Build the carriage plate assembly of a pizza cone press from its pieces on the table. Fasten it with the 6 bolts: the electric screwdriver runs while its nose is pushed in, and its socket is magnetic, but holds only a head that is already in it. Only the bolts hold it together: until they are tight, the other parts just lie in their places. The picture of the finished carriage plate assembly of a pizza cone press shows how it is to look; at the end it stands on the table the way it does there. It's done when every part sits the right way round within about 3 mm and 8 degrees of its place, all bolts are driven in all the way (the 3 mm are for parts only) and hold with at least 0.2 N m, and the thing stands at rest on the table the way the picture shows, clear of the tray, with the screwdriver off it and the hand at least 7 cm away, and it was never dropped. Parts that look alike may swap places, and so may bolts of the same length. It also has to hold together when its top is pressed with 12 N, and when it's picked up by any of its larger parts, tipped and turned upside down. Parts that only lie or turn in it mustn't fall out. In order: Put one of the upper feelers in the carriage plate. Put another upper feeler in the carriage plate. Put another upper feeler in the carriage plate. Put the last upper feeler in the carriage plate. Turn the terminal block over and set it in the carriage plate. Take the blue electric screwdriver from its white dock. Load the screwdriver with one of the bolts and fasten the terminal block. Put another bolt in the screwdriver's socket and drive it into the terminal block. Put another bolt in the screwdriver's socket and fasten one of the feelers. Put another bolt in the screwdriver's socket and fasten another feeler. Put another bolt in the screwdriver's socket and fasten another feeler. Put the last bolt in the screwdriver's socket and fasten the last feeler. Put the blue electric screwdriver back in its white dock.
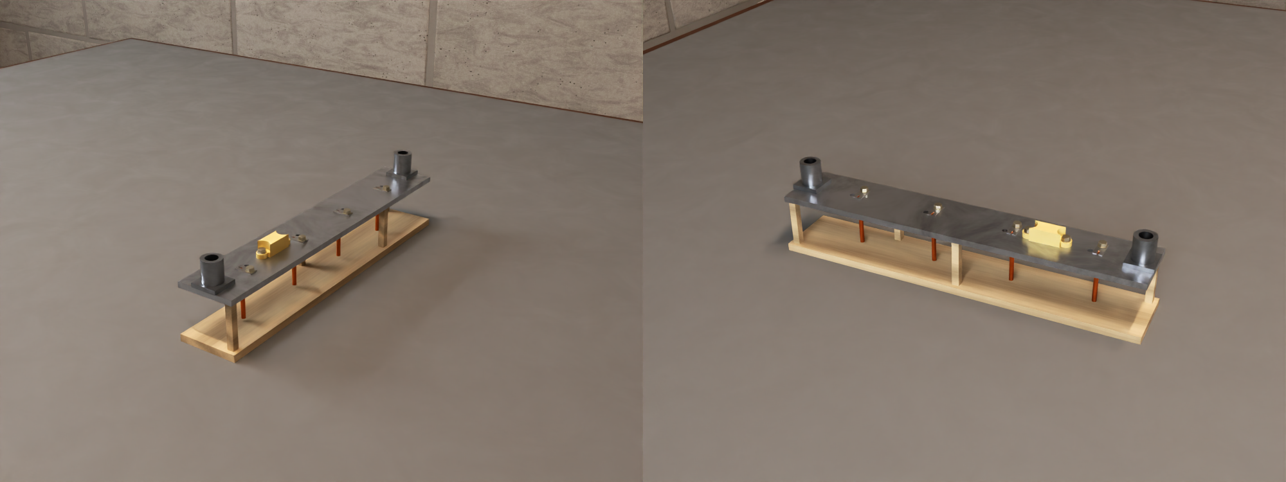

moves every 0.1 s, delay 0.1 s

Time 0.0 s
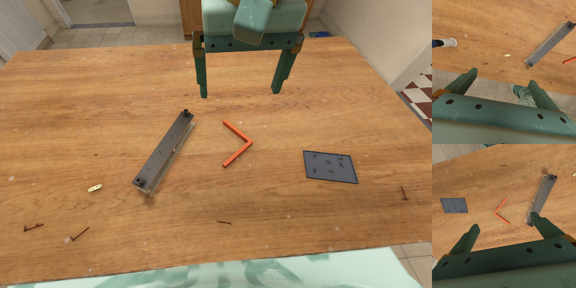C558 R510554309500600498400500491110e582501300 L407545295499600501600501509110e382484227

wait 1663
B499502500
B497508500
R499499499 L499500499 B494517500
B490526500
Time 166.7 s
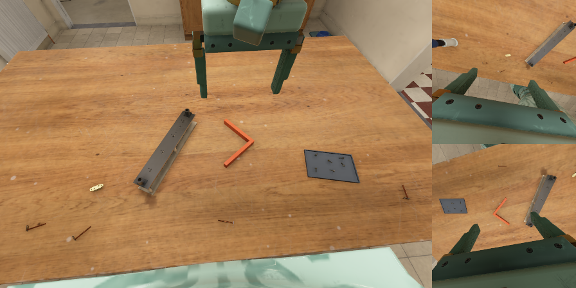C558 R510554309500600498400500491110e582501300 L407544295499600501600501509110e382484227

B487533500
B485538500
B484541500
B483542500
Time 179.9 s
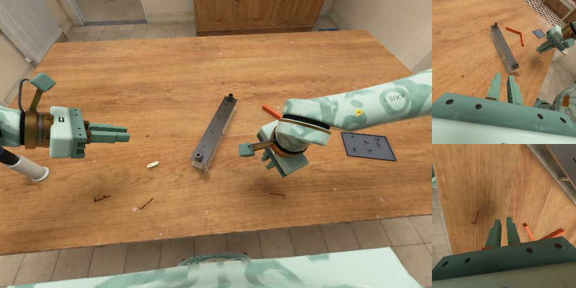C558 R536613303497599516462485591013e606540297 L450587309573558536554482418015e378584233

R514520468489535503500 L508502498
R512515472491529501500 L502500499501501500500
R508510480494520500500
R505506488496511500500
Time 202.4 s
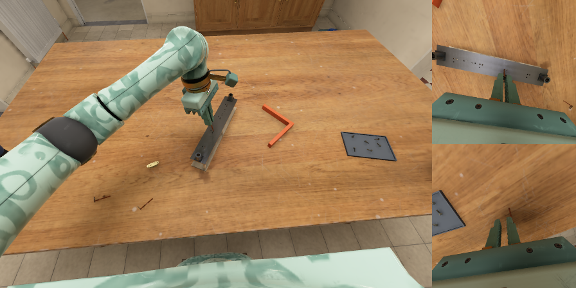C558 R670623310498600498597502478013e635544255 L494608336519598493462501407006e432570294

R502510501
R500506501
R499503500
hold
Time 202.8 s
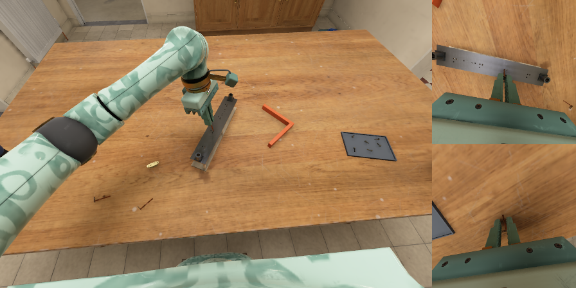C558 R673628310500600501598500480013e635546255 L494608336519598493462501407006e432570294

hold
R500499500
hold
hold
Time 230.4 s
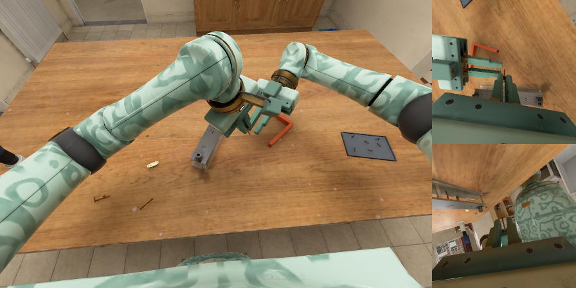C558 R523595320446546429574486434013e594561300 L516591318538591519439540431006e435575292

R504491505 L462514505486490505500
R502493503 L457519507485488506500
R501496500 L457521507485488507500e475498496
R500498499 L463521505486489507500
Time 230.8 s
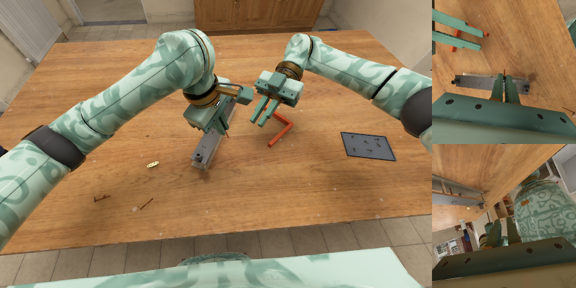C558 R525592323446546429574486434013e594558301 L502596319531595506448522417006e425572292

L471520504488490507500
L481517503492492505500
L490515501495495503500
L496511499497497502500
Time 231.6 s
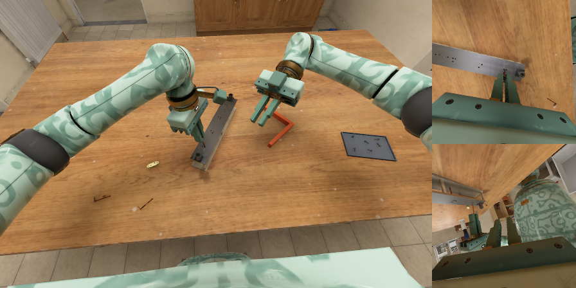C558 R525591323446546429574486434013e594558301 L488608321520597491463500407006e419573290

hold
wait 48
L500501500
L501502500
L501502500
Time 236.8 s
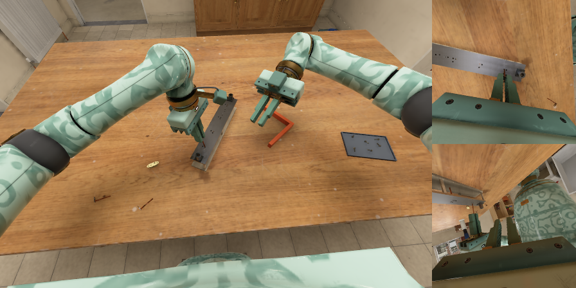C558 R525591323446546429574486434013e594558301 L488608322521597491463500407006e419573290

hold
L500501500
L499501500
L499501500
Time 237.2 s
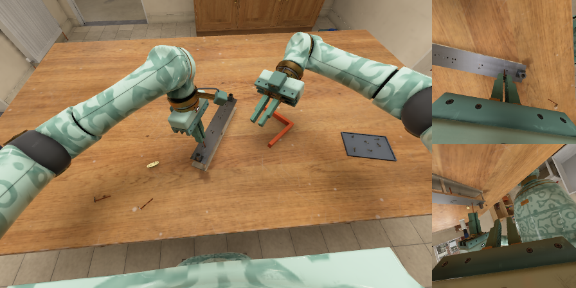C558 R525591323446546429574486434013e594558301 L489609322521597491463500407006e419574290

hold
hold
hold
hold
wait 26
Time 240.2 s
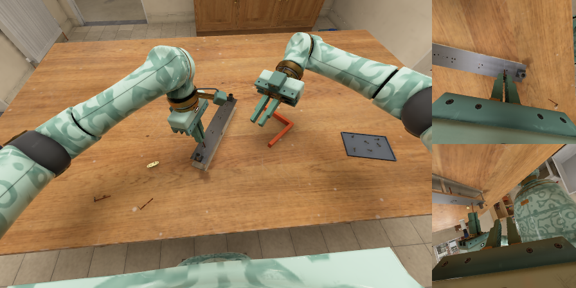C558 R525591323446546429574486434013e594558301 L488609322521597491463500407006e419574289

L500500500
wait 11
L499500500
hold
hold
hold
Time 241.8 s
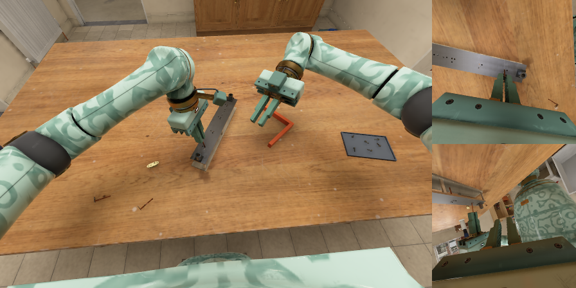C558 R525591323446546429574486434013e594558301 L488609322521597491463500407006e419574289

hold
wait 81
L500499499502500503500
L502499499504500506500
L503499498505501509500
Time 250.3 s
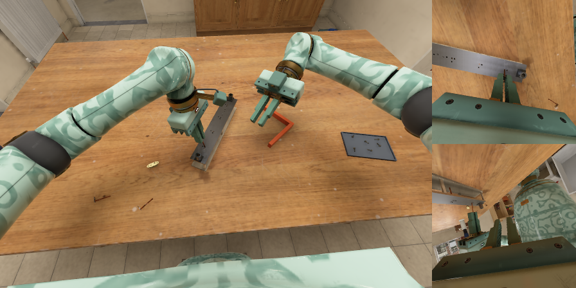C558 R525591323446546429574486434013e594558301 L488609322520598492463500407006e419574289

L504499498505501510500
L504499498504501509500
L503499498504500508500
L502501498503500505500
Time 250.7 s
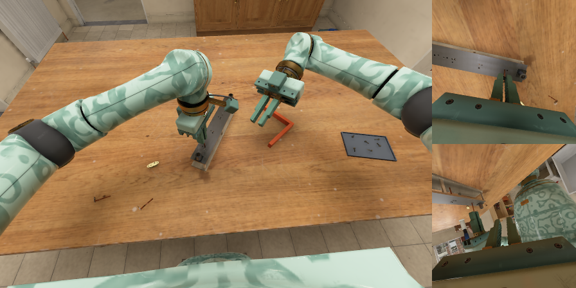C558 R525591323446546429574486434013e594558301 L490609321506600499461501408006e423569293

L501504499
L500508499
L500512499e502512495
L500512499500500500500
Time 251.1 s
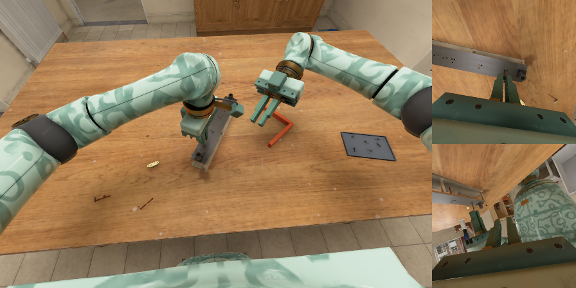C558 R525591323446546429574486434013e594558301 L490610321501600501461502408006e425569294

L500510499
L500510499
L500509499
L500506499
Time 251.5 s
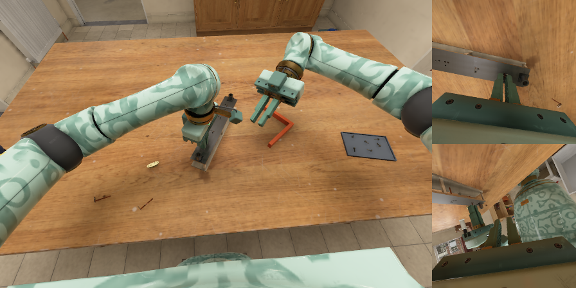C558 R525591323446546429574486434013e594558301 L490615321501600502461502408006e426573292

L500504500
hold
hold
hold
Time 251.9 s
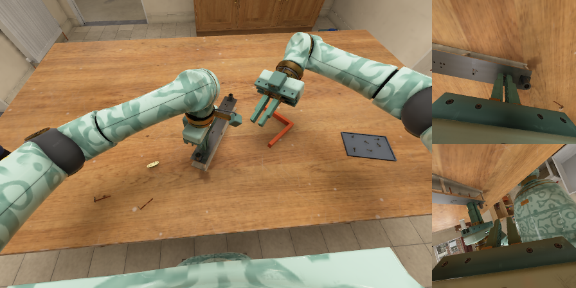C558 R525591323446546429574486434013e594558301 L490618321501600501461502408006e426574291

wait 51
L500500499500500500514
L500500499500500500504
hold
hold
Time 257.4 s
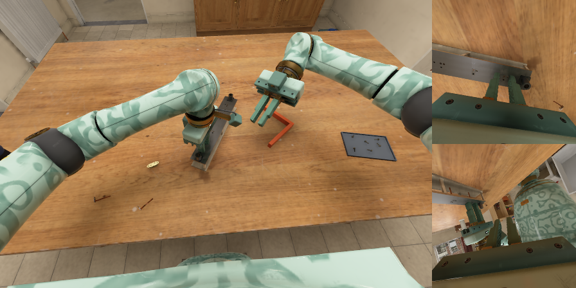C558 R525591323446546429574486434013e594558301 L490618321501600501461502408010e426574291

L500499499
L500497499
L500493500
L500490500
L498487497500498500500
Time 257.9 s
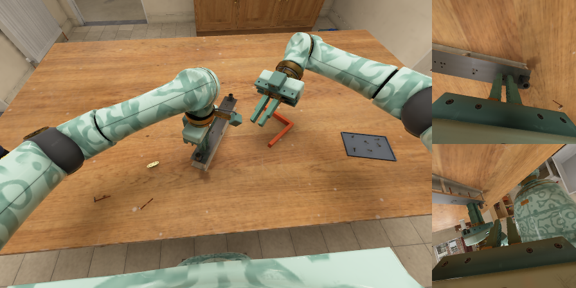C558 R525591323446546429574486434013e594558301 L490616321501600501461502408010e426573291

L494484493500495500500
L488481487500489500500
L481481480500483500500
L474483473499478500500e467484496
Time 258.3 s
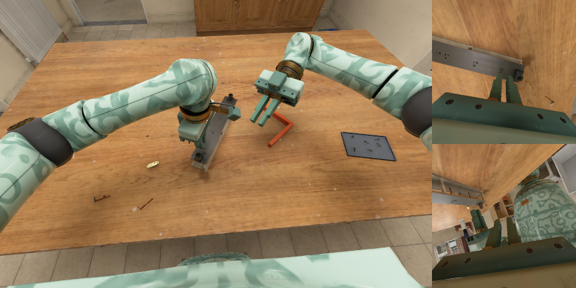C558 R525591323446546429574486434013e594558301 L488610318501600502469502405010e421568293

L469486468499475500500
L466493466499474500500
L466500466499473500500
L466508466498473500500
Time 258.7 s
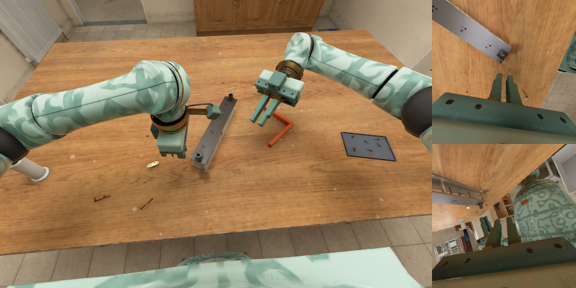C558 R525591323446546429574486434013e594558301 L476605306501600502503502400010e406561290

L467515467498473500500e465505474
L469522468499473500503
L472526469499473500500
L475529473499474500500
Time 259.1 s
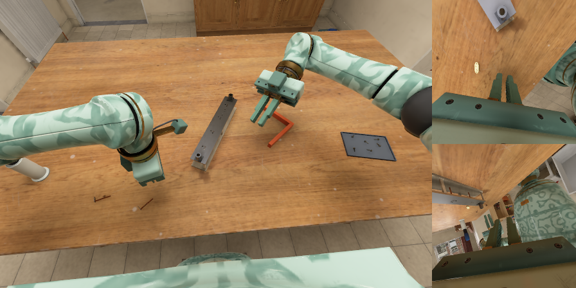C558 R525591323446546429574486434013e594558301 L462610292501600502541501409010e392563279

L480529479499476500500
L486527485500481500500
L492522491500487500500
L497516496500493500500
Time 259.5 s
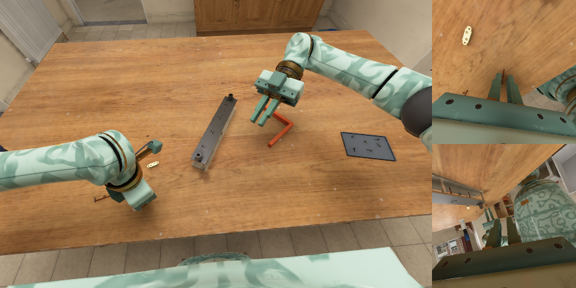C558 R525592323446546429574486434013e594558301 L454623283500600501569500428013e383568268

L499510498
L500505499
hold
L500500500
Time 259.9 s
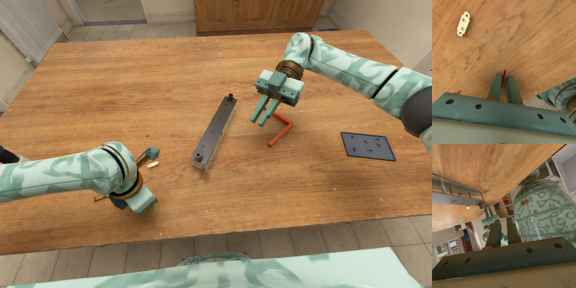C558 R525592323446546429574486434013e594558301 L453628282500600501574500432013e383571265

hold
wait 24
L500502500
L500504500
L500504500
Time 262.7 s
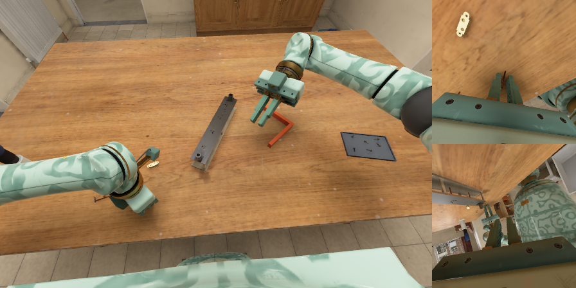C558 R525592323446546429574486434013e594558301 L453628282500600501574500432013e383571265

L500504499
hold
L500501500
L500500500
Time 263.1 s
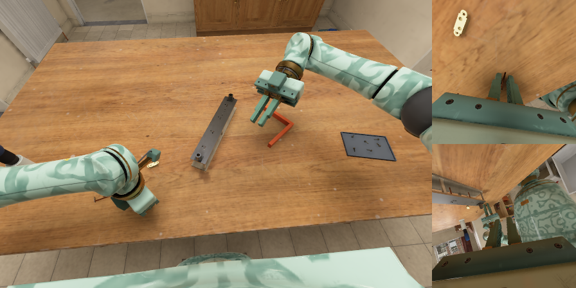C558 R525591323446546429574486434013e594558301 L453630282500600501574500432013e383572264

hold
L500500500500500500487
hold
hold
hold
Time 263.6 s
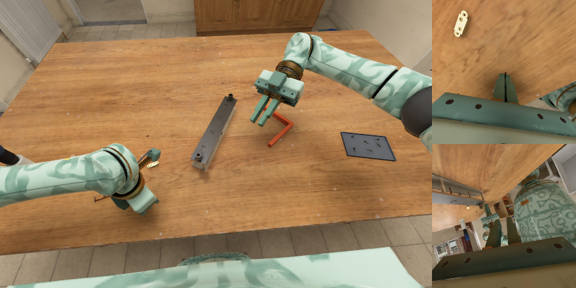C558 R525592323446546429574486434013e594558301 L453630282500600501574500432001e383572264

hold
hold
hold
hold
